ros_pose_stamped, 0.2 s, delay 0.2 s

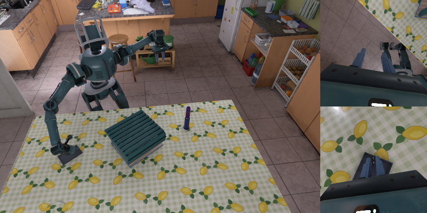R 400 -488 30, -34 51 -79, 83 56 0, 13. L 389 352 404, 0 0 -100, -18 -98 0, 46. Base. Camera 1472 -605 1283, -54 47 -70, 67 74 -2
right_pose: {position: {x: 0.3996, y: -0.4877, z: 0.0303}, orientation: {x: -0.442, y: -0.837, z: -0.152, w: 0.285}}
right_gripper: {position: 0.0130}
left_pose: {position: {x: 0.3885, y: 0.3516, z: 0.4040}, orientation: {x: -0.996, y: 0.091, z: -0.002, w: 0.000}}
left_gripper: {position: 0.0457}
base: {forward: 0.0000, left: 0.0000, turn_left: 0.000}

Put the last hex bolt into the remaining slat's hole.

right_pose: {position: {x: 0.3973, y: -0.4898, z: 0.0198}, orientation: {x: -0.447, y: -0.833, z: -0.154, w: 0.287}}
base: {forward: 0.0001, left: 0.0001, turn_left: 0.000}
